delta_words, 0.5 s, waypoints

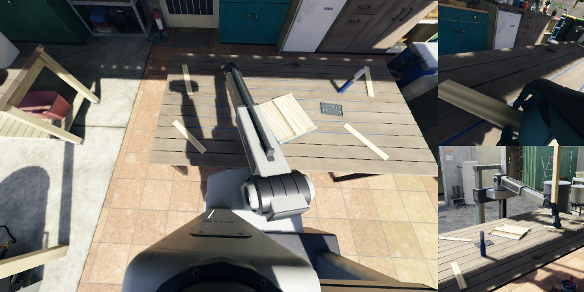R 105 851 883, -25 92 30, 86 7 50, 13, tips 17 24 104, 17 72 105, 7 33 70, -8 28 64, -17 31 57. Base. Camera 884, 0 93 36, 100 0 0

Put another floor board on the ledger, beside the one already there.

R up 4 close 13t500508497i502491497m500500501r500500499l500500500 B500500500
